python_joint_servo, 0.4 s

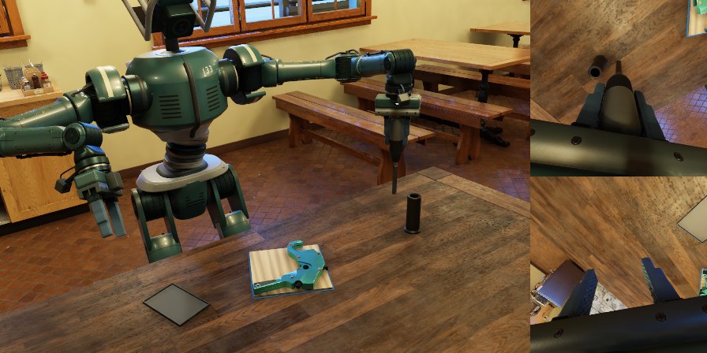R joints 70 78 -68 124 -118 70 -13, 477 -328 280, 57 1 -82, -72 47 -50, 58. L joints 86 65 -74 82 87 -102 -31, 486 433 300, 0 0 -100, -75 -66 0, 36. Torso joints 437. Base. Camera 1383 -444 740, -81 43 -39, 49 87 -7
right.servo_j([1.214, 1.354, -1.184, 2.156, -2.054, 1.213, -0.229])
right.gripper.move(0.058)
left.servo_j([1.497, 1.129, -1.285, 1.435, 1.516, -1.783, -0.549])
left.gripper.move(0.036)
torso.move(0.437)
base.move(0.000, 0.000, 0.000)

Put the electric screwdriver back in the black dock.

right.servo_j([1.170, 1.350, -1.142, 2.155, -2.062, 1.218, -0.233])
left.servo_j([1.526, 1.134, -1.295, 1.248, 1.479, -1.785, -0.916])
left.gripper.move(0.000)
torso.move(0.439)
